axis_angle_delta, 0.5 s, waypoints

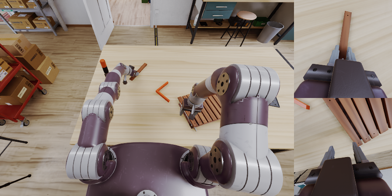R 346 -226 865, 0 0 -100, -13 -99 0, 60. L 752 113 779, 57 -36 -74, -52 -85 1, 26. Base. Camera 14 1 1526, 55 1 -83, 2 -100 0

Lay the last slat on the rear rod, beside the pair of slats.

right position: 0.0 0.0 0.1; rotation: -0.70 0.71 -0.06 0.5
left position: -0.6 0.2 0.0; rotation: 0.42 0.91 -0.03 1.2; gripper: 2.4
base: 0.0 0.0 0.0
